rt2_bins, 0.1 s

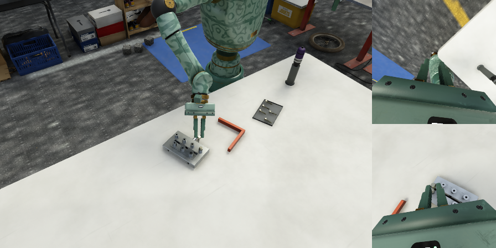R 349 -688 111, 46 -55 -69, -71 -70 8, 13. L 400 361 267, 0 0 -100, 30 -95 0, 24. Base. Camera 758 -1227 911, -45 51 -74, 75 66 0

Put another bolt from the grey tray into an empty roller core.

0 126 119 122 128 121 126 254 128 128 128 128 128 128 199 128 128 128
